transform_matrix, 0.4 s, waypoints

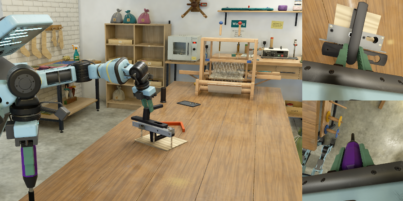R 531 -350 280, 0 0 -100, 50 -87 0, 34. L 592 551 188, 16 30 -94, 88 -47 0, 23. Base. Camera 994 -1020 637, -23 94 -24, 97 24 1
right matrix: 0.866 0.500 -0.002 0.531 0.500 -0.866 -0.003 -0.350 -0.003 0.001 -1.000 0.280; gripper: 0.034
left matrix: 0.439 0.884 0.159 0.592 0.831 -0.467 0.301 0.551 0.341 0.000 -0.940 0.188; gripper: 0.023
base: 0.000 0.000 0.000

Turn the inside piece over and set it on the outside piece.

right matrix: 0.866 0.500 -0.002 0.531 0.500 -0.866 -0.002 -0.350 -0.003 0.001 -1.000 0.281; gripper: 0.000
left matrix: 0.438 0.885 0.160 0.597 0.832 -0.466 0.301 0.565 0.341 0.001 -0.940 0.187; gripper: 0.000
